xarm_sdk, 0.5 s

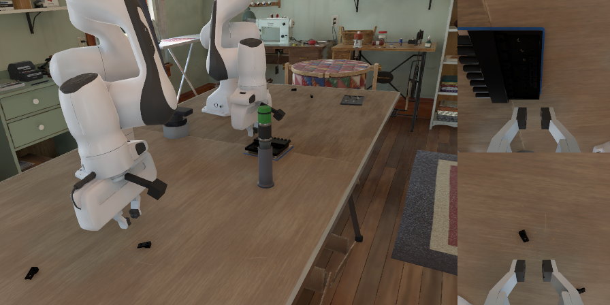R 369 -628 853, 14 7 -99, 11 -99 -5, 21. L 368 -57 843, 0 0 -100, -6 -100 0, 17. Camera 875 -1063 1251, -47 79 -39, 87 49 -6
right.set_servo_cartesian([369.5, -628.2, 853.4, -176.9, -8.5, 6.1])
right.set_gripper_position(222)
left.set_servo_cartesian([368.4, -56.6, 842.5, -180.0, 0.1, -3.7])
left.set_gripper_position(182)

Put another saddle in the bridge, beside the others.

right.set_servo_cartesian([360.1, -609.0, 811.7, -179.7, -12.2, 25.4])
left.set_servo_cartesian([368.5, -56.8, 842.3, -180.0, 0.1, -3.7])
